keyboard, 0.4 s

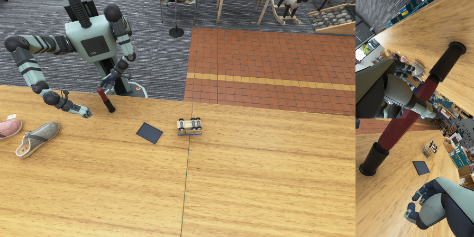R -545 856 503, 0 100 0, 99 0 -12, 0, tips 15 30 90, 15 49 91, 5 37 62, -8 34 55. L -457 832 661, -14 32 -94, 91 -33 -25, 81, tips 13 10 103, 18 -89 104, 3 -90 105, -10 -90 102. Base. Camera 983, -1 87 49, 100 1 0

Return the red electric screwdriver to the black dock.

R> x1 L> d2 r7 w13
